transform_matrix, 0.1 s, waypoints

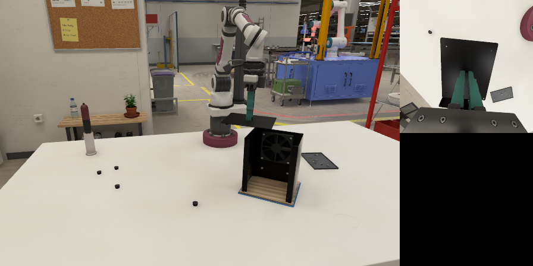R 398 -16 245, -1 -1 -100, -84 55 0, 7. Camera 1206 -345 497, -92 19 -34, 20 98 -1
matrix: -0.548 -0.837 -0.014 0.398 -0.836 0.548 -0.015 -0.016 0.020 0.003 -1.000 0.245; gripper: 0.007

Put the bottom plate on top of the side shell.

matrix: -0.571 -0.821 -0.001 0.420 -0.821 0.571 -0.007 0.004 0.006 -0.003 -1.000 0.242; gripper: 0.000
